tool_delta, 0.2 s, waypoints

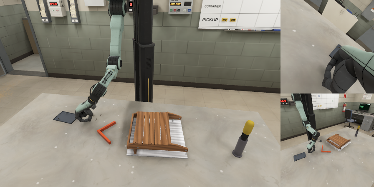R -373 751 866, 1 100 -4, -100 1 10, 0, tips 22 48 128, 25 63 130, 8 53 78, -13 51 70. Base. Camera 768, -1 53 85, 100 1 0

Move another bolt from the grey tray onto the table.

R503472501499496525500t501503499i501497499m500500500r500500500 B500500500
